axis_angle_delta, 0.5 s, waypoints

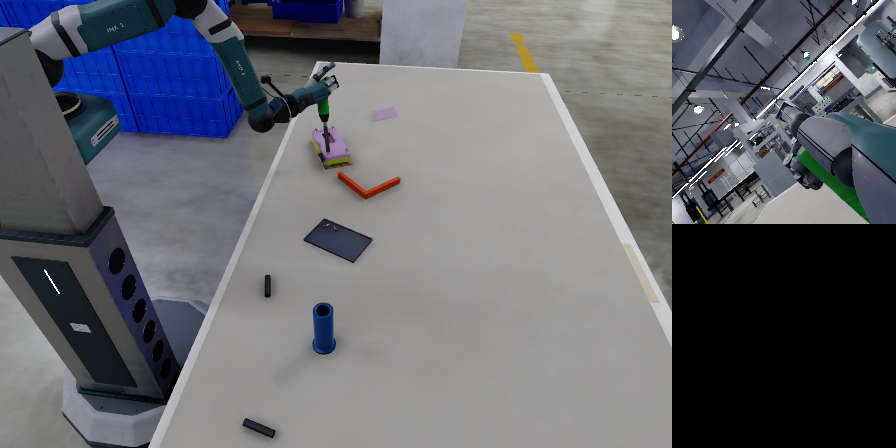R 491 -543 1003, 95 -31 4, -31 -91 27, 0, tips 67 95 80, 21 45 78, 5 43 76. Base. Camera -753 -730 1551, 74 10 -66, 13 -99 0

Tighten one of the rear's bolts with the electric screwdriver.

position: -0.3 -0.3 -0.1; rotation: 0.36 0.46 -0.81 0.1; thumb: -0.2 0.1 0.0; index: 0.0 0.0 -0.6; middle: 0.0 0.0 -0.7
base: 0.0 0.0 0.0
